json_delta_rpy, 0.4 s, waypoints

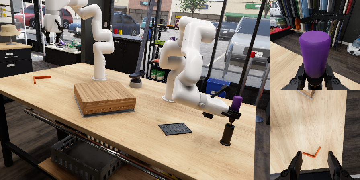R 465 -381 344, 2 0 -100, 99 -12 2, 57. L 397 731 162, -48 84 -24, 87 50 0, 36. Camera 1324 738 522, -82 -46 -34, -51 85 9

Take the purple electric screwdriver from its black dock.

{"right": {"position": {"x": -11.6, "y": 41.5, "z": 22.0}, "rotation": {"roll": -1.1, "pitch": -1.8, "yaw": 28.1}}, "left": {"position": {"x": -0.8, "y": -3.0, "z": 67.4}, "rotation": {"roll": 0.1, "pitch": -0.1, "yaw": 0.1}, "grip": 0.00}}
